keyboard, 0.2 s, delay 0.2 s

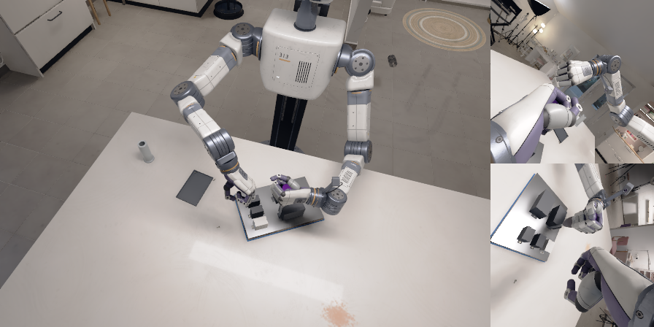R -12 804 394, -26 87 -43, 97 24 -11, 3, tips 18 33 106, 18 60 108, 6 43 74, -10 40 66, -21 39 59. L 104 791 485, -69 -1 73, 72 16 68, 0, tips 36 -65 102, 20 -36 70, 5 -34 70, -9 -29 68, -21 -28 67. Base. Camera 1784, 2 83 56, 100 -2 0

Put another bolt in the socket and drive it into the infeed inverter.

L> w2
